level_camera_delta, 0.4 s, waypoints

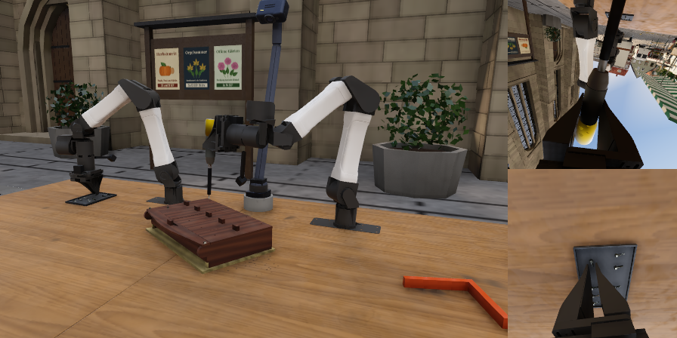R -590 348 1328, -1 100 0, 97 1 -23, 11. L -128 138 1060, -78 -3 63, -63 -4 -78, 29. Camera 368, 0 19 98, 100 -1 0

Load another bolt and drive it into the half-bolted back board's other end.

R500505499500500499500 L500500500500500500495
